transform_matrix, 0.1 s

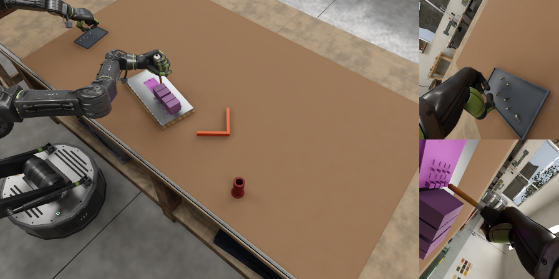R 584 -456 917, 15 -98 -12, 98 17 -11, 0, tips 37 65 102, 20 35 72, 5 34 71, -9 30 67, -21 29 64. L 631 163 781, 11 18 -98, -93 36 -4, 1, tips 18 -35 106, 18 -58 108, 6 -44 74, -10 -40 66, -21 -39 59. Base. Camera -36 -1171 1863, 42 35 -84, 64 -77 0
right matrix: -0.130 0.979 0.155 0.584 0.099 0.168 -0.981 -0.456 -0.987 -0.112 -0.119 0.917; gripper: 0.000; thumb: 0.037 0.065 0.102; index: 0.020 0.035 0.072; middle: 0.005 0.034 0.071; ring: -0.009 0.030 0.067; little: -0.021 0.029 0.064
left matrix: -0.341 -0.933 0.113 0.631 -0.917 0.357 0.179 0.163 -0.207 -0.042 -0.977 0.781; gripper: 0.001; thumb: 0.018 -0.035 0.106; index: 0.018 -0.058 0.108; middle: 0.006 -0.044 0.074; ring: -0.010 -0.040 0.066; little: -0.021 -0.039 0.059
base: 0.000 0.000 0.000

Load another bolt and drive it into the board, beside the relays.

right matrix: -0.124 0.980 0.154 0.583 0.102 0.167 -0.981 -0.456 -0.987 -0.106 -0.121 0.917; thumb: 0.034 0.072 0.098; index: 0.022 0.043 0.056; middle: 0.006 0.042 0.056; ring: -0.010 0.040 0.051; little: -0.020 0.040 0.049
left gripper: 0.000; thumb: 0.018 -0.035 0.107; middle: 0.006 -0.044 0.075
